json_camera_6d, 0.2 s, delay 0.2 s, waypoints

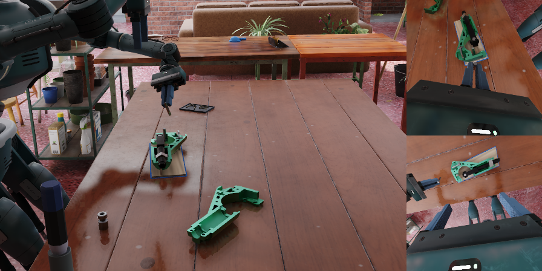R -173 -264 1462, 2 94 34, -4 34 -94, 110. L -120 -108 1719, -3 85 -53, -89 21 40, 8. Base. Camera 591, -2 -94 -34
{"right": {"position": [-0.173, -0.264, 1.462], "rotation": [0.999, -0.010, -0.046, -0.040, 0.338, -0.940], "gripper": 0.110}, "left": {"position": [-0.120, -0.108, 1.719], "rotation": [-0.451, -0.481, -0.752, -0.892, 0.215, 0.397], "gripper": 0.008}, "base": [0.000, 0.000, 0.000]}

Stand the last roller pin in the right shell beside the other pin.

{"right": {"position": [-0.173, -0.264, 1.462], "rotation": [0.999, -0.009, -0.046, -0.041, 0.338, -0.940], "gripper": 0.110}, "left": {"position": [-0.142, -0.082, 1.657], "rotation": [-0.241, -0.565, -0.789, -0.953, -0.017, 0.303], "gripper": 0.000}, "base": [0.000, 0.001, 0.000]}
